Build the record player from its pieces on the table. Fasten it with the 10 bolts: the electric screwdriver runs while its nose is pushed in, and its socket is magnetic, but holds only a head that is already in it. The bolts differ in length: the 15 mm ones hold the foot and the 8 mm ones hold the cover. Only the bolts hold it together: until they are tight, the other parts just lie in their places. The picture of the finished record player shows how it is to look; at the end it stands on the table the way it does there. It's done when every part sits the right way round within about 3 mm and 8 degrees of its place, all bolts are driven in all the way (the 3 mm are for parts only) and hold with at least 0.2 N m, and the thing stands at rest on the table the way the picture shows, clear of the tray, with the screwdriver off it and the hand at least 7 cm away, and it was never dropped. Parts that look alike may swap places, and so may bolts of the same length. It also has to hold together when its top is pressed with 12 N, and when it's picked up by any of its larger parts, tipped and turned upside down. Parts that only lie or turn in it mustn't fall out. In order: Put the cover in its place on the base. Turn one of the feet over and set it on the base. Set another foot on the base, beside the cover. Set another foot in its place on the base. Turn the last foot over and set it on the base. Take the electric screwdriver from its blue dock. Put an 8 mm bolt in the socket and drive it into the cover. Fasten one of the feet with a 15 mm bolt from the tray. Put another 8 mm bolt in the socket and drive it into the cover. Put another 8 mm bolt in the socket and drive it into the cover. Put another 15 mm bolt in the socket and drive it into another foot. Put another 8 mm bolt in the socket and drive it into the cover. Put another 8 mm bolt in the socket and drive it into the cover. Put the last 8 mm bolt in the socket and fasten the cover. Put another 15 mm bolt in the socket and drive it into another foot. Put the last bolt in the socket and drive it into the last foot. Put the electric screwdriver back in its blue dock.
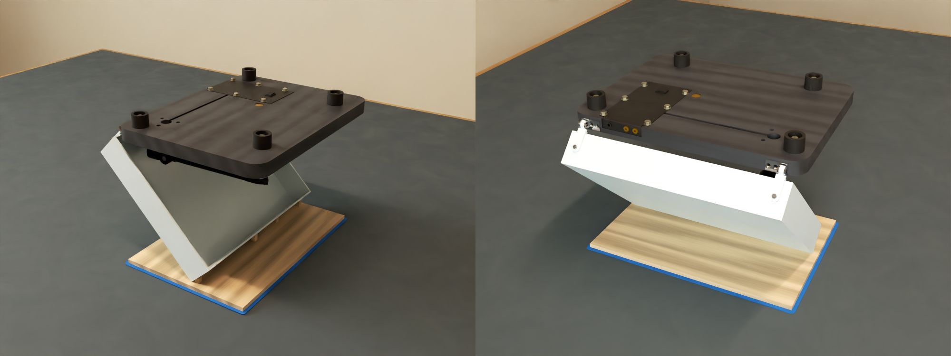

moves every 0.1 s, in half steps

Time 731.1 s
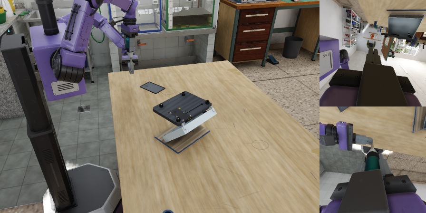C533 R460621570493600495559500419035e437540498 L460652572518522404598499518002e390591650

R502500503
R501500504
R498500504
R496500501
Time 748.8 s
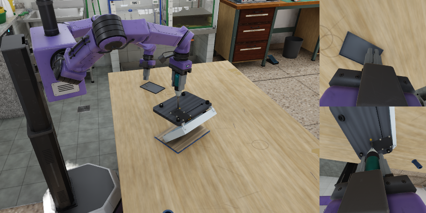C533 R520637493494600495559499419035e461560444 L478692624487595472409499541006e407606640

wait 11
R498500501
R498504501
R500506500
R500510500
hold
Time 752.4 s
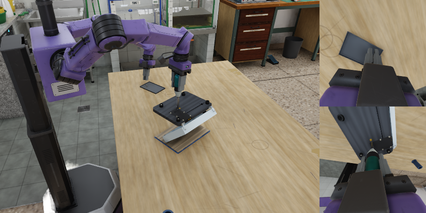C533 R520638493495600494559499419035e462560444 L477692624487595472409499541006e407606640

hold
R502508499
hold
hold
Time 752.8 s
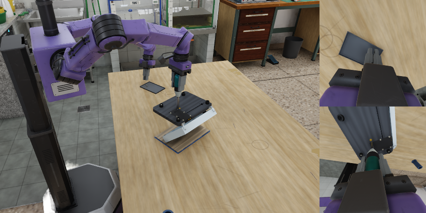C533 R520638493495600494559499419035e462560444 L477692624487595472409499541006e407606640

hold
R500510500
hold
hold
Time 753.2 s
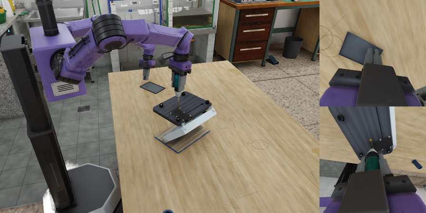C533 R520638493495600494559499419035e462560444 L477692624487595472409499541006e407606640

hold
hold
hold
hold
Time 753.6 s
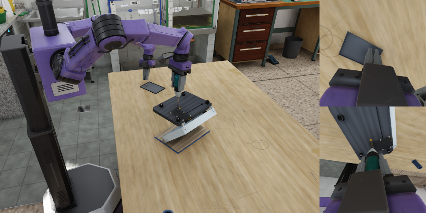C533 R519638493495600494559499419035e462560444 L477692624487595472409499541006e407606640

hold
hold
hold
hold
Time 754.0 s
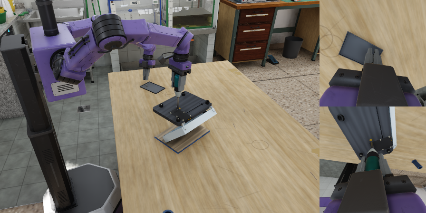C533 R519638493495600494559499419035e462560444 L477692624487595472409499541006e407606640

hold
hold
hold
Re444390676
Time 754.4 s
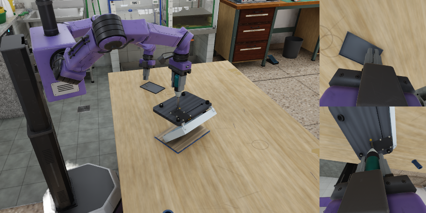C533 R519638493495600494559499419035e462560444 L477692624487595472409499541006e407606640

R502508499
R501504497
R505496497
R506492498
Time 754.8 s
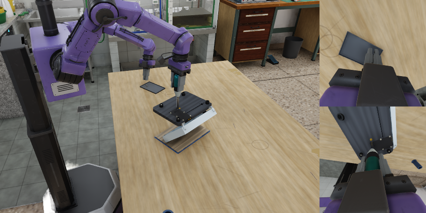C533 R519638494495600494559498419035e455546465 L477692624487595472409499541006e407606640

R505490497
R502492496
hold
hold
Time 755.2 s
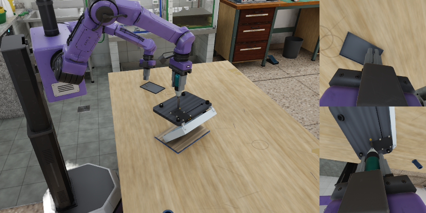C533 R520637493494600495559500419035e454546466 L478692623487595472409499541006e407606641

hold
hold
hold
hold
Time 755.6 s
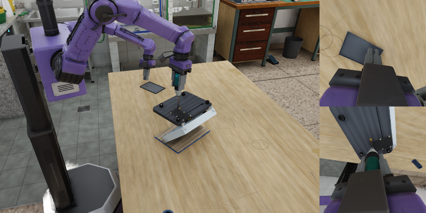C533 R520637493494600495559499419035e454546466 L478692624487595472409499541006e407606641

hold
hold
R500502500
R500504500
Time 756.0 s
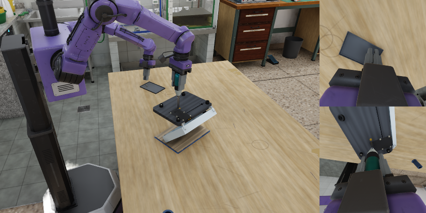C533 R520637493494600495558499419035e454546466 L478692624487595472409499541006e407606641

R500506500
R500504500
hold
R500498500
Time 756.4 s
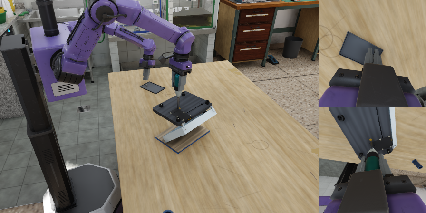C533 R520638493494600495558499419035e454546466 L478692624487595472409499541006e407606641

hold
hold
hold
hold
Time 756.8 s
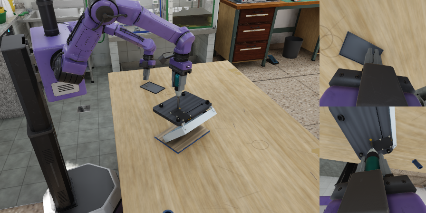C533 R520638493494600495558500419035e454546466 L478692624487595472409499541006e407606641

hold
hold
hold
hold
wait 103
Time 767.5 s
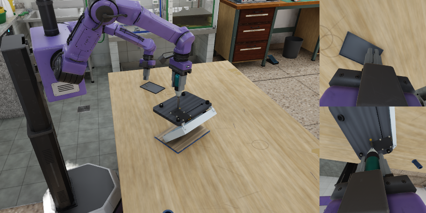C533 R520638493494600495558499419035e454546466 L478692624487595472409499541006e407606641

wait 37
R498500501
R498504501
R500506500
R500508500
hold
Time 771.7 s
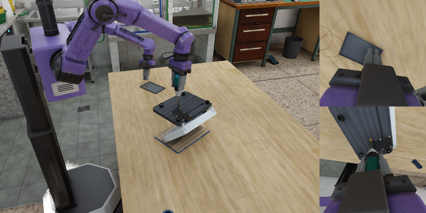C533 R520638493494600495558499419035e454546467 L478692624487595472409499541006e407606640

R500508500
hold
R500508500
hold
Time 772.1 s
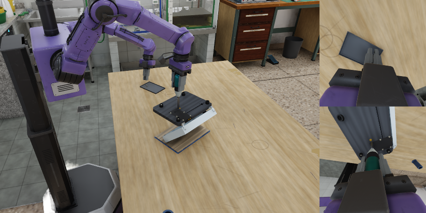C533 R520638493494600495558499419035e454546467 L478692624487595472409499541006e407606640

hold
R500508500
hold
R500508500
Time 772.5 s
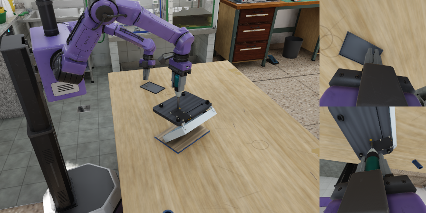C533 R520638493494600495558499419035e454546467 L478692624487595472409499541006e407606640

R500508500
hold
hold
R500508500
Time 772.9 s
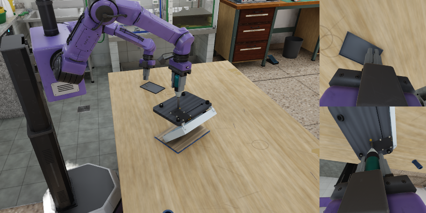C533 R520639493494600495559499419035e454546467 L478692624487595472409499541006e407606640

R500510500
hold
R500508500
hold
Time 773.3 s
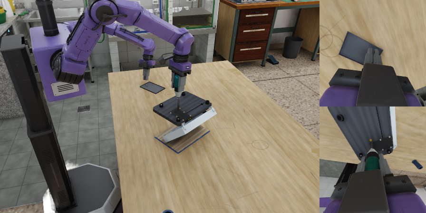C533 R520639493495600495559499419035e454546467 L477692624487595472409499541006e407606640

R500508500
hold
hold
R500508500
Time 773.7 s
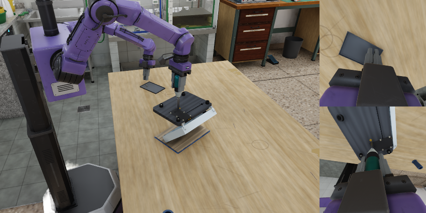C533 R520639493495600495559499419035e454546467 L477692624487595472409499541006e407606641

hold
R500510500
hold
hold
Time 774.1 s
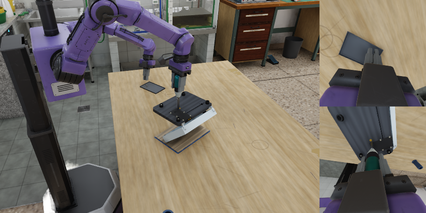C533 R520639493495600495559499419035e455546467 L477692624487595472409499541006e407606641

hold
hold
hold
hold
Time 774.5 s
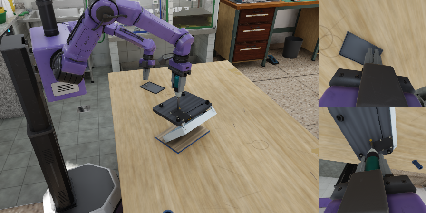C533 R520639493495600495559499419035e455546467 L478692624487595472409499541006e407606641

hold
R500510500
hold
hold
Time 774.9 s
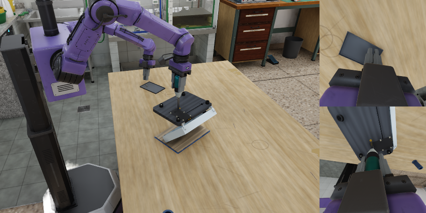C533 R520639493495600495559499419035e455546467 L477692624487595472409499541006e407606641

hold
hold
hold
hold
hold
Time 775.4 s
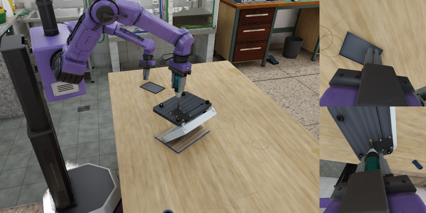C533 R520639493495600495559499419035e455546467 L477692624487595472409499541006e407606640

Re487490559
hold
hold
hold
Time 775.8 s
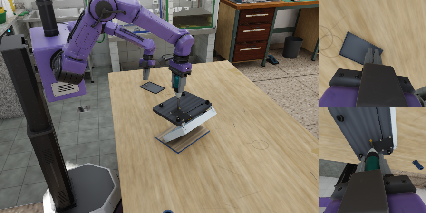C533 R520639493494600495558499419035e453545473 L478692624487595472409499541006e407606641

R500508500
hold
hold
hold
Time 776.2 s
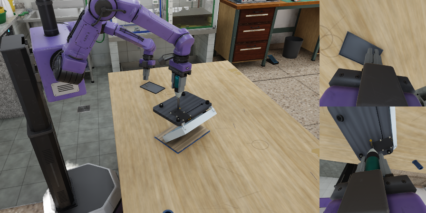C533 R520639493494600495558499419035e453545474 L477692624487595472409499541006e407606641

hold
hold
hold
hold
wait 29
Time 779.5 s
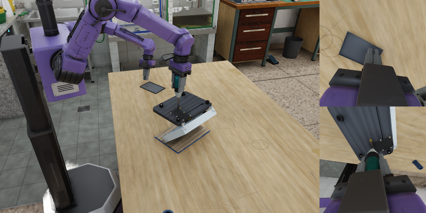C533 R520639493495600495558499419035e453545474 L477692624487595472409499541006e407606641

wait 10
R499504498 L502504499
R501496497 L502510499
R501482497 L500522500500502500500
R502468499 L498532501
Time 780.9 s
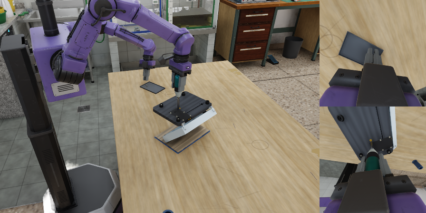C533 R520638493494600495558499419035e452544474 L478693624487595472409499541006e407607640

R500456500 L496542501500504500500
R500444500 L496546501500504500500
R497450502 L496544501
R497462502 L497538499
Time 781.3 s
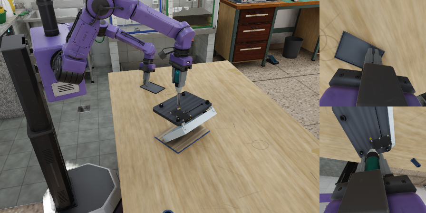C533 R520632493494600495558499419035e450543473 L477699624486595472410499543006e408610639

L500526500
R500488500 L500516500
hold
hold
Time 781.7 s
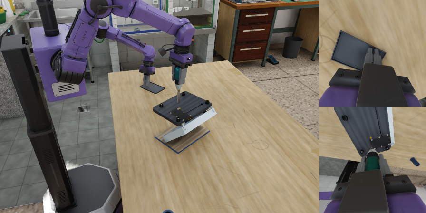C533 R520629493494600495558499419035e449542473 L477703624486595472410499543006e409612638

hold
hold
R500498500
L500500500
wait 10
L500502500
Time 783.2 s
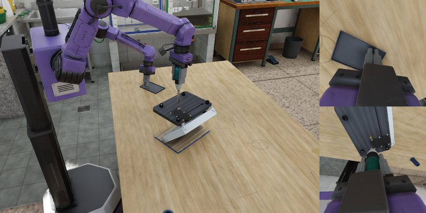C533 R520629493494600495558499419035e449542473 L477703624486595472410499543006e409612638

L500506500
L500508500500498500500
L500512500
L498512501
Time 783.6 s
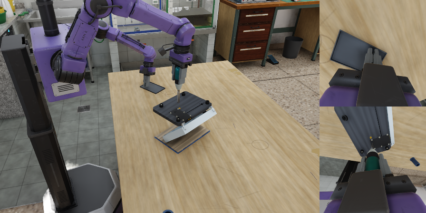C533 R520629493494600495558499419035e449542473 L477704624486595472409499542006e409613638

L498510501
L498508501
hold
L500504500
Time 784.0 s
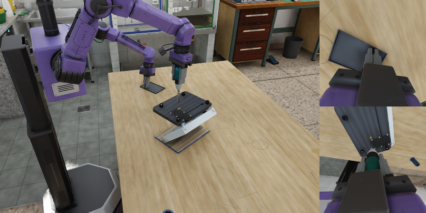C533 R520629493494600495558499419035e449542473 L477706624486595472409499542006e410614637

L500504500
L500504500
L500506500
L500500500
hold
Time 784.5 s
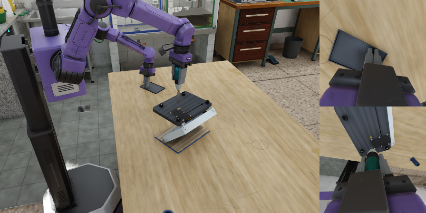C533 R520629493494600495558499419035e449542473 L477706624486595472409499542006e410614637

hold
hold
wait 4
L501498502
L503498505
